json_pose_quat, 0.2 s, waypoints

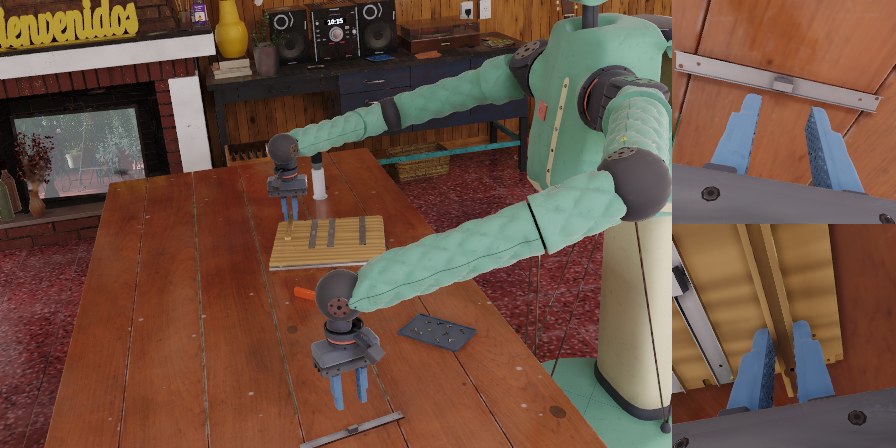R 804 -320 815, 0 -1 -100, 98 -22 0, 15. L 825 622 837, 0 0 -100, 98 20 0, 34. Camera 1000 1741 1659, -14 -91 -39, -98 19 -8
{"right": {"position": [0.804, -0.320, 0.815], "rotation": [0.003, 0.780, 0.626, -0.005], "gripper": 0.015}, "left": {"position": [0.825, 0.622, 0.837], "rotation": [0.001, -0.631, -0.776, 0.000], "gripper": 0.034}}

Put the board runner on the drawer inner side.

{"right": {"position": [0.806, -0.319, 0.814], "gripper": 0.009}}
